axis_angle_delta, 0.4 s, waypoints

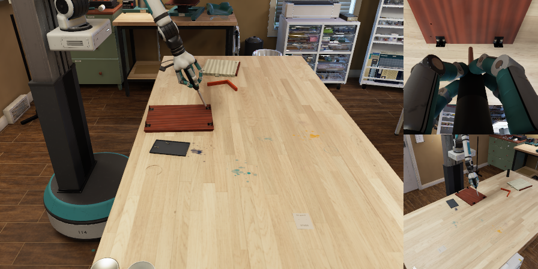R 617 -181 939, 40 2 -92, 70 64 32, 26, tips 0 -19 145, 16 -11 145, 18 12 146, -8 21 145, -21 -1 145. Base. Camera 683 -1569 1505, -2 86 -52, 100 2 0

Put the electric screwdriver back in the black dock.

position: -3.0 14.7 5.9; rotation: -0.40 0.17 0.90 8.8; gripper: 1.1; thumb: 0.0 2.4 -1.6; index: -3.2 1.7 -2.7; middle: -2.9 -2.4 -2.7; ring: 1.8 -3.2 -2.7; little: 3.7 0.5 -2.7
base: 0.0 0.0 0.0
